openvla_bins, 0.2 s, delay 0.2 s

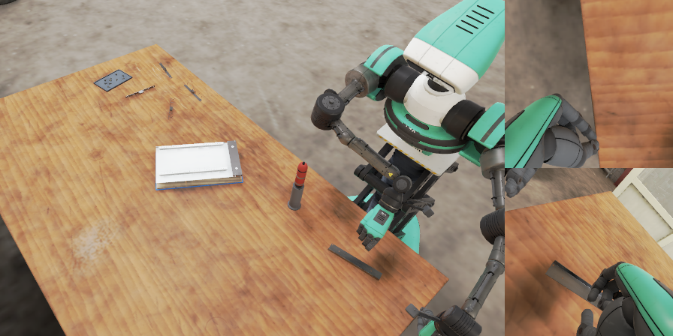R 374 242 1253, -11 67 73, -61 53 -58, 3, tips 18 34 107, 18 61 107, 6 43 74, -10 40 66, -21 39 60. L 480 410 1111, 21 -20 96, 21 -95 -25, 0, tips 15 -41 124, 16 -53 125, 6 -44 70, -10 -41 62, -21 -40 57. Base. Camera 1115, 6 -67 -74

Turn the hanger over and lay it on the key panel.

107 141 115 128 128 128 10 128 128 128 128 128 128 128 128 128 128 128 128 128 128 128 128 128 128 128 128 128 0 128 128 128 128 128 128 128 128 128 128 128 128 128 128 128 128 128 128
